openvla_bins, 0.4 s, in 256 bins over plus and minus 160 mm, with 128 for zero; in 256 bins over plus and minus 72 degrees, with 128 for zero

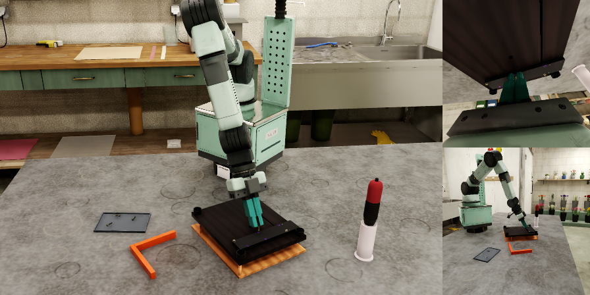R 91 193 1113, 24 97 -1, 91 -22 34, 6. Camera 712, 0 -92 -40

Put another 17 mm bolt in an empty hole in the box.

128 131 129 128 128 128 0
